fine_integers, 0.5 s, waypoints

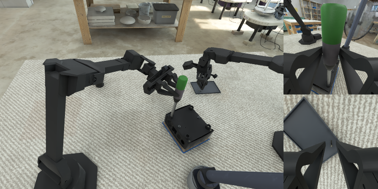R 450 -181 38, -10 -14 -98, -80 60 -1, 22. L 252 56 221, -76 -64 -16, -64 76 1, 32. Camera -121 261 625, 67 -13 -73, -14 -99 5
45028,-18074,3768,13277,-26730,1267,2229,25191,5614,22091,6071,-16494,5084,3158

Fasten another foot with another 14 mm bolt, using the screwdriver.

45023,-18097,3794,13271,-26729,1241,2219,25035,5675,22097,6003,-16582,5136,2747
